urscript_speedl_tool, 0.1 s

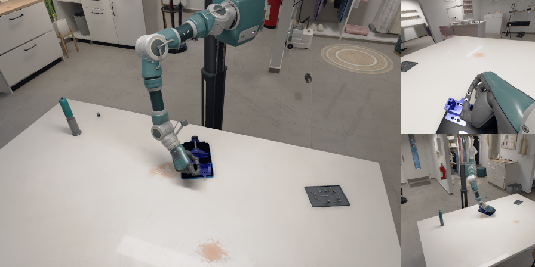R -7 831 712, 68 73 5, 7 1 -100, 13, tips 17 27 107, 17 65 108, 6 45 63, -10 43 56, -22 42 51. Base. Camera 886, 0 66 75, 100 0 0

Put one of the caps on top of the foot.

speedl(in_tool([-0.007, 0.000, 0.007, 0.00, 0.00, 0.00]), a=5)
rq_move(255)
set_thumb([0.000, 0.000, 0.000])
set_index([0.000, 0.000, 0.000])
set_middle([0.000, 0.000, 0.000])
set_ring([0.000, 0.000, 0.000])
set_little([0.000, 0.000, 0.000])
set_base([0.000, 0.000, 0.00])
